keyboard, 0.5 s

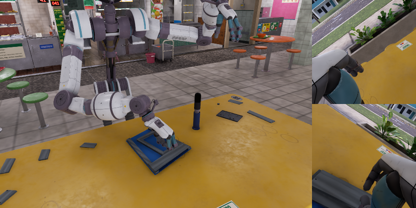R 33 632 866, 10 99 8, 71 -1 -71, 3, tips 24 41 134, 26 75 136, 9 55 93. L 367 159 1193, 0 100 0, -43 0 90, 119, tips 21 14 152, 30 -130 154, 6 -130 154. Base. Camera 1458, -1 42 91, 100 3 0

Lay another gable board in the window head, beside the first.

R> a2 r12 z14 thumb 0 -10 1 index -1 11 -1
